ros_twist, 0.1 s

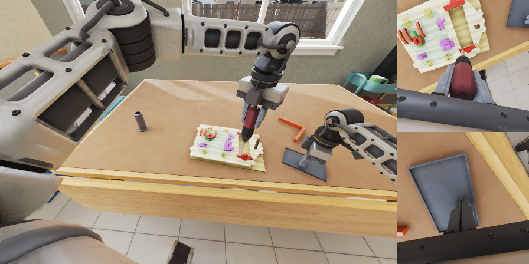R 540 -257 23, 0 0 -100, -97 25 0, 2. L 487 -17 206, 1 -1 -100, -42 -91 0, 34. Base. Head 20 42. Camera 119 28 457, 70 25 -67, 34 -94 0

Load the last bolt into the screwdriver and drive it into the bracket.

right_twist: {linear: {x: 0.002, y: 0.048, z: 0.080}, angular: {x: 0.19, y: -0.13, z: 0.90}}
right_gripper: {position: 0.000}
left_twist: {linear: {x: 0.000, y: 0.000, z: 0.000}, angular: {x: -0.03, y: -0.03, z: 0.01}}
left_gripper: {position: 0.000}
cmd_vel: {linear: {x: 0.000, y: 0.000}, angular: {z: 0.00}}
head: {pan: 0.00, tilt: 0.00}
